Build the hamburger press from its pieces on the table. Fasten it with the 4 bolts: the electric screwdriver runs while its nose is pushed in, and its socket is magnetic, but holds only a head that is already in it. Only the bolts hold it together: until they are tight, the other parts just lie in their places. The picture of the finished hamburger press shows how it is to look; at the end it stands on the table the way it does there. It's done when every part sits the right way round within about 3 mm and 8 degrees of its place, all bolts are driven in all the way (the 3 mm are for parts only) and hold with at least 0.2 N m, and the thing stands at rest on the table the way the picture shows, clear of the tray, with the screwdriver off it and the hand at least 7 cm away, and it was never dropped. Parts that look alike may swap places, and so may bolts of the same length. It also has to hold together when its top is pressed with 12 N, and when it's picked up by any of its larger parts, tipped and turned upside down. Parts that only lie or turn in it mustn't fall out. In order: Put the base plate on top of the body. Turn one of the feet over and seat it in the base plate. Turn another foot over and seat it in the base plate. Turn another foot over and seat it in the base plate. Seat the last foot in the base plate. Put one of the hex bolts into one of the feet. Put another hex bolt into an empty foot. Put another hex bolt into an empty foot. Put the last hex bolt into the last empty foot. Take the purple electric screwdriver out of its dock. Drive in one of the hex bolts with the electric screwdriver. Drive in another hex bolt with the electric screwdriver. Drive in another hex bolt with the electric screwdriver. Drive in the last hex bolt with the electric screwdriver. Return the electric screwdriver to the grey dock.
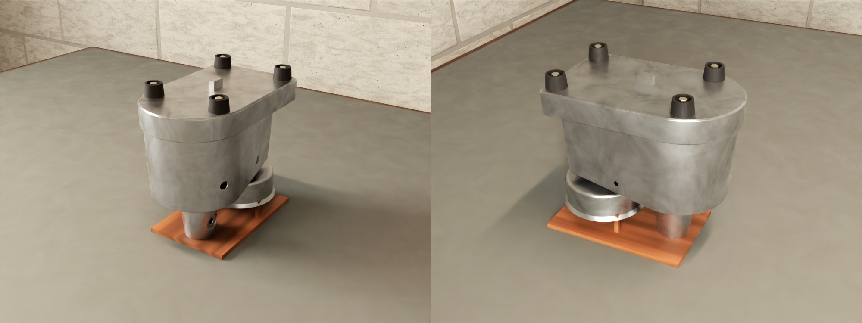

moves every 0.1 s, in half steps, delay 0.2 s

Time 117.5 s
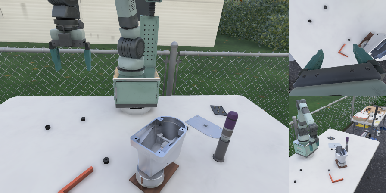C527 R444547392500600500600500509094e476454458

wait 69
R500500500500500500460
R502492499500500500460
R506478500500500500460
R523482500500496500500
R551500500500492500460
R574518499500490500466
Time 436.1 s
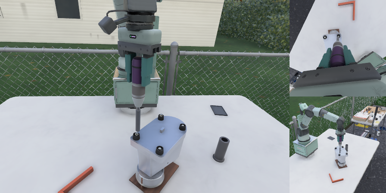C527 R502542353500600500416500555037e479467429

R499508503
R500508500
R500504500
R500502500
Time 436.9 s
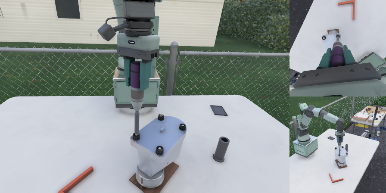C527 R502545353500600500416500555037e479467429

R498508501
R498508501
R498508501
R497510499
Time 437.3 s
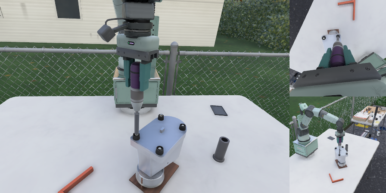C527 R501545353500600500416501555037e479467429

R497510499
hold
R502506499
hold
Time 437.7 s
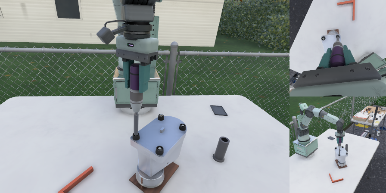C527 R501546353500600500416500555037e479467429

R500506500
hold
R500508500
hold
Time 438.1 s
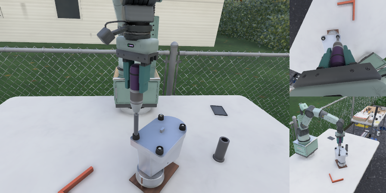C527 R501546353500600500416500555037e479467429

hold
R500506500
hold
R501506502
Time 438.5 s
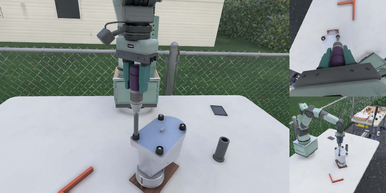C527 R501547353500600500416500555037e479467429

hold
R500506500
R500508500
hold
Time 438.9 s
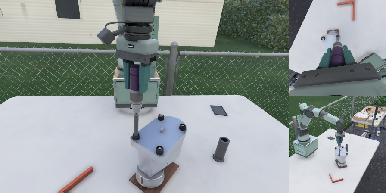C527 R501547353500600500416500555037e479467429

hold
hold
R500508500
hold
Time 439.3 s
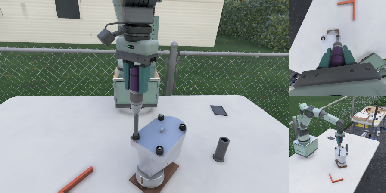C527 R501547353500600500416500555037e479467429

hold
hold
R500508500
hold
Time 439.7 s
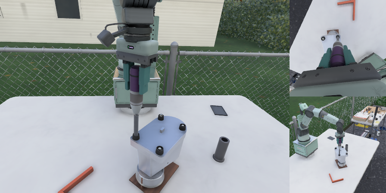C527 R501547353500600500416500555037e479467429

hold
hold
R500508500
hold
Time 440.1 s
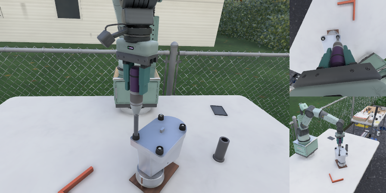C527 R501548353500600500416500555037e479467429

hold
hold
hold
hold
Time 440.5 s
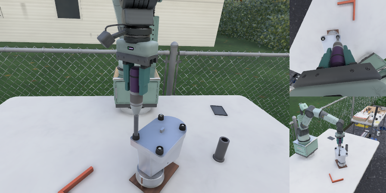C527 R501548353500600500416500555037e479468429

hold
R498506501
hold
R500508500
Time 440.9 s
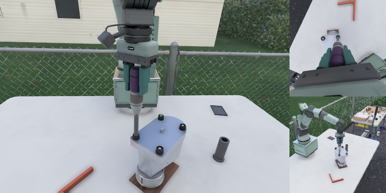C527 R501548353500600500416500555036e479468429

hold
R500506500
hold
hold
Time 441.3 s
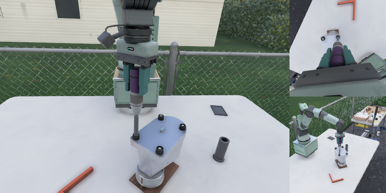C527 R501548353500600500416500555036e479468429

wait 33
R500502500
R500492500
R501480504
R509468512
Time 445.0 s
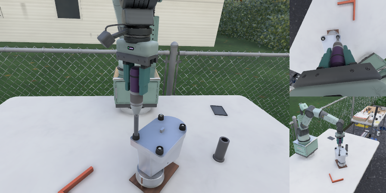C527 R501548353500600500416500555036e479468429

R519456529
R531462550
R541470570
R546476579
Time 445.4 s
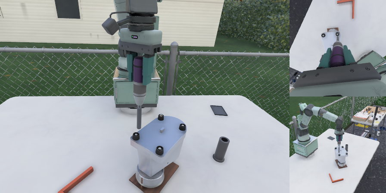C527 R504541358500600500416500555036e480465432

R549482582
R544490573
R538496563
R526504542501500502500
